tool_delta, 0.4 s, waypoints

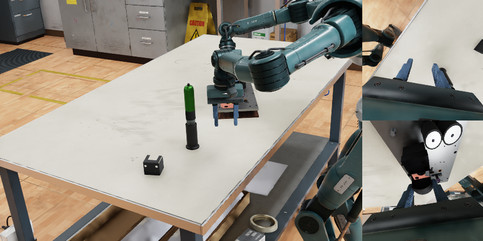R 150 666 1796, -2 84 -55, 100 1 -3, 46. L 100 644 1355, 0 100 0, -100 0 4, 50. Base. Camera 776, -3 42 91, 100 7 0

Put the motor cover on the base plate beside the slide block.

R517502523499501499490 L500500500 B500500500
